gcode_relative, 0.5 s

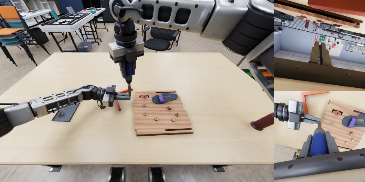R 448 35 1005, 2 1 -100, 50 -86 0, 32. L 449 45 847, 2 -98 -19, 100 2 0, 4. Base. Head 0 47. Camera 120 0 1248, 68 0 -73, 0 -100 0

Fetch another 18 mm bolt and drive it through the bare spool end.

T1 G91 G1 X0.3 Y0.4 Z-9.6 A0.0 B0.0 C0.0 S21.5
T2 G91 G1 X0.0 Y0.0 Z0.0 A0.0 B0.0 C0.0 S0.0
